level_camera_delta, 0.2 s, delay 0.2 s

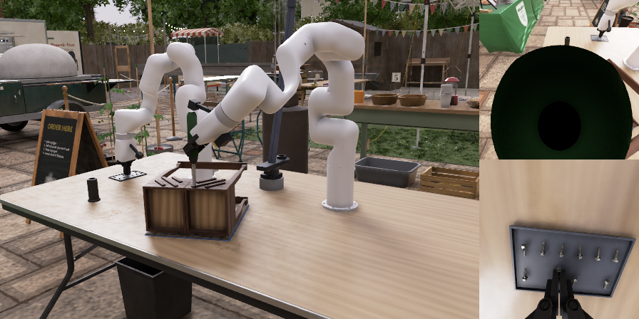R -542 516 1998, -2 100 2, -58 0 -82, 2. L -138 261 1257, -64 63 44, 57 0 82, 29. Camera 544, -1 23 97, 100 3 0

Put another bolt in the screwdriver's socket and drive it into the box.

R502494500500500500499 L501499501500500500471
